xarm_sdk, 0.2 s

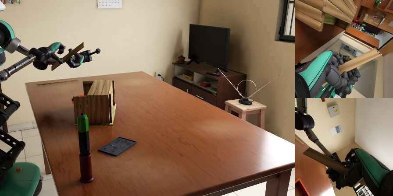R 466 -2 293, 56 61 -56, -5 70 71, 26, tips 17 19 106, 17 76 107, 6 43 74, -10 41 66, -21 39 60. L 497 -9 301, -53 -63 57, -5 69 72, 16, tips 17 -26 107, 17 -68 107, 6 -45 63, -10 -43 56, -22 -42 51. Base. Camera 765 -1743 582, 10 95 -30, 99 -10 0
right.set_servo_cartesian([465.5, -2.2, 292.8, 128.3, 25.3, 155.7])
right.set_gripper_position(228)
right.move_thumb(16.6, 18.6, 106.4)
right.move_index(16.8, 75.6, 107.2)
right.move_middle(6.2, 43.1, 73.9)
right.move_ring(-9.8, 40.6, 65.9)
right.move_little(-20.9, 39.1, 59.5)
left.set_servo_cartesian([496.8, -8.7, 300.8, 51.5, -23.3, -22.6])
left.set_gripper_position(138)
left.move_thumb(16.6, -25.9, 106.6)
left.move_index(17.2, -68.0, 106.9)
left.move_middle(6.3, -44.9, 62.5)
left.move_ring(-10.1, -43.2, 55.9)
left.move_little(-21.7, -42.2, 50.6)
base.move(0.0, 0.0, 0.0)

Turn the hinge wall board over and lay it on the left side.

right.set_gripper_position(229)
right.move_thumb(16.5, 18.4, 106.3)
right.move_middle(6.2, 43.1, 73.3)
right.move_ring(-9.8, 40.8, 65.5)
right.move_little(-20.9, 39.1, 58.9)
left.set_servo_cartesian([496.5, -8.6, 300.9, 51.5, -23.3, -22.6])
left.set_gripper_position(3)
left.move_thumb(18.0, -34.9, 102.8)
left.move_index(18.5, -59.9, 103.9)
left.move_middle(6.3, -44.7, 63.2)
left.move_ring(-9.8, -43.0, 55.4)
left.move_little(-21.3, -42.2, 50.5)
base.move(0.2, 0.0, 0.0)
